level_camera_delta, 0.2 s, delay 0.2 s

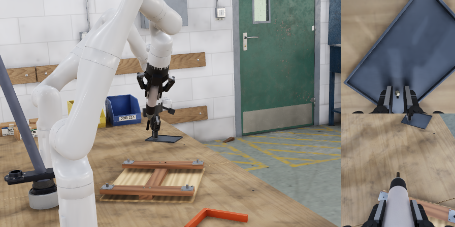R -75 282 1684, -19 82 54, 98 18 8, 32. L -101 552 2160, -4 100 -1, 28 0 -96, 14. Camera 584, -1 21 98, 100 5 0

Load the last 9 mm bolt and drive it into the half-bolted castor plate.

R500499500500500500468 L486490496500500500500
